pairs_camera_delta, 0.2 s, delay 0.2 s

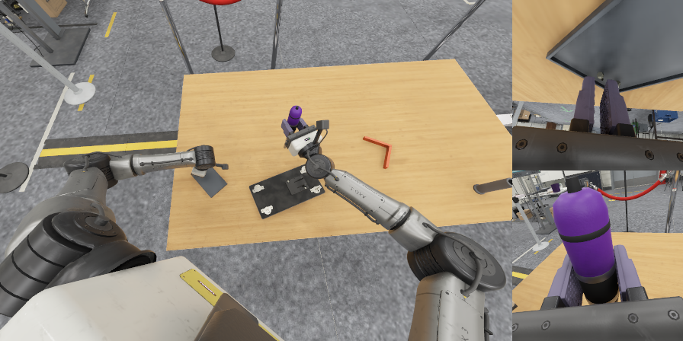R 114 -157 560, -44 -84 30, 90 -41 16, 36. L -264 -4 782, -43 25 87, -17 92 -35, 11. Base. Head 34 68. Camera 1515, 0 -37 -93

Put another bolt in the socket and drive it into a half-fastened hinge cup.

R: position x=+0 y=-1 z=-1 grip=-36 | L: position x=+0 y=+2 z=+7 rotation rx=+0.0 ry=-0.1 rz=-0.2 | base forward=+0 left=+0 turn_left=+0.0
